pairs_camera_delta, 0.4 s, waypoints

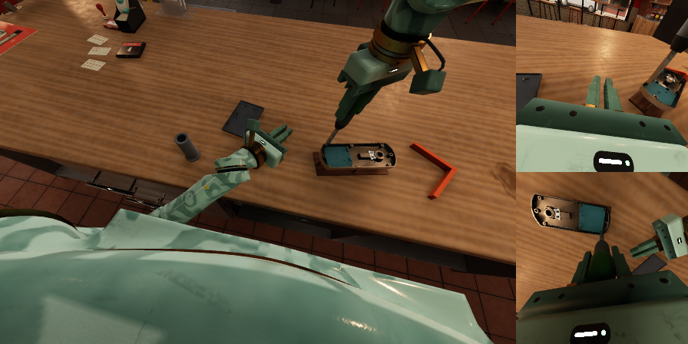R 198 -133 372, -1 41 91, -92 36 -17, 35. L 81 -120 499, 67 -56 48, 73 62 -29, 9. Base. Camera 480, 0 -41 -91

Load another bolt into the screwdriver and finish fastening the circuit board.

R: position x=+2 y=+2 z=+4 rotation rx=+0.0 ry=+0.0 rz=-0.1 grip=-10 | L: position x=+0 y=+1 z=-1 rotation rx=+0.2 ry=+0.2 rz=+0.0 grip=+1 | base forward=+0 left=+0 turn_left=+0.0
